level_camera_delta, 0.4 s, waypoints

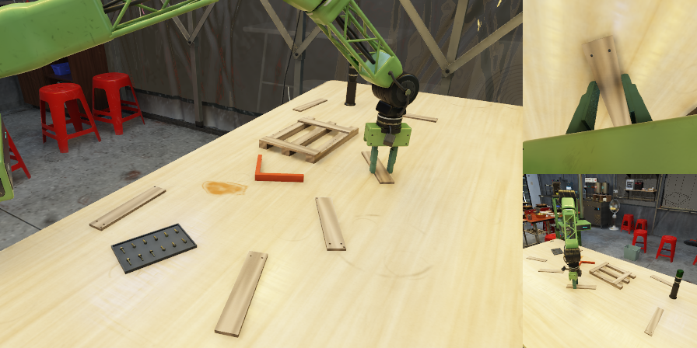R 337 501 995, -1 100 0, -100 -1 -2, 37. Base. Camera 506, 0 45 89, 100 0 0

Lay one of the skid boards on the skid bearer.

R497470509500501500490 B500500500
